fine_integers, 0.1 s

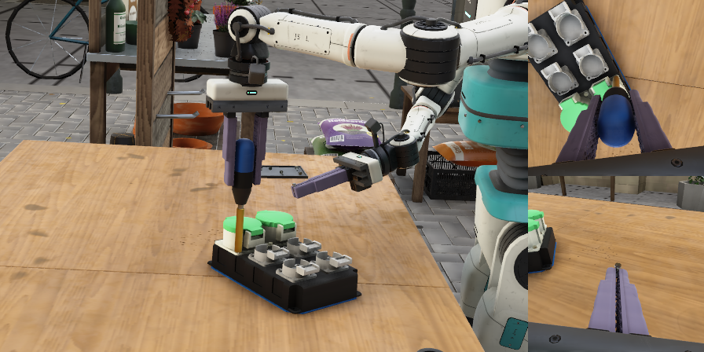R 452 27 832, 83 48 -28, 47 -88 -12, 3. L 529 359 947, 1 -1 -100, 91 43 0, 36. Base. Camera 337 1789 1363, 10 -96 -27, -99 -12 6
45245,2656,83164,-22017,-4467,-15943,271,52886,35880,94705,16774,26416,-133,3595,0,0,0

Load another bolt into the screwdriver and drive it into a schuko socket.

45460,5266,82564,-21442,-5417,-17134,9,52794,35911,93706,16800,26414,-218,34,-16,0,0
